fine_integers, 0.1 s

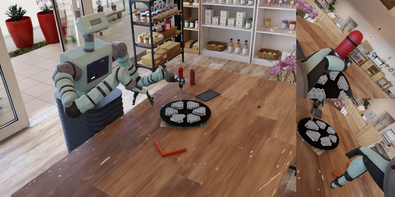R 542 -100 217, 1 0 -100, 82 57 1, 81, tips 13 -11 103, 18 87 105, 3 89 105. L 570 245 190, 64 -76 0, -76 -64 9, 0, tips 29 -53 87, 17 -30 58, 5 -30 57. Base. Camera 1442 -1170 1007, -55 68 -48, 80 60 -7
54173,-9957,21667,14484,27806,41,8060,1305,-1051,10298,1757,8741,10481,312,8909,10525,57005,24504,18960,17080,-7077,16490,0,2931,-5297,8669,1661,-3046,5819,466,-3000,5725,0,0,0

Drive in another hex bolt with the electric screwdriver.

54146,-9971,21683,14484,27807,44,8060,1317,-1058,10296,1762,8876,10398,313,8928,10523,56990,24502,19007,17105,-7083,16474,0,2848,-5571,8507,1761,-3837,4807,544,-3800,4825,20,-19,-1
